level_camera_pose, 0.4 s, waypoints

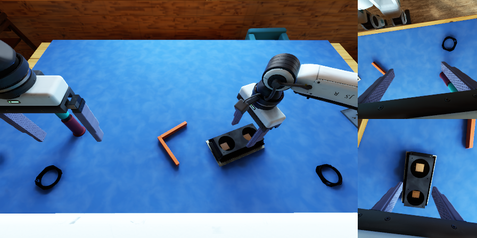R 215 507 288, 0 100 0, -37 -1 93, 80. L -260 362 198, 0 100 -1, -100 0 0, 128. Base. Head 0 56. Camera 605, 0 83 56, 100 0 0
R554627322500600500463499593080 L435591300500600499400500500128 B500500500 E500500

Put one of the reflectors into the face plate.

R554625322500600500463500593080
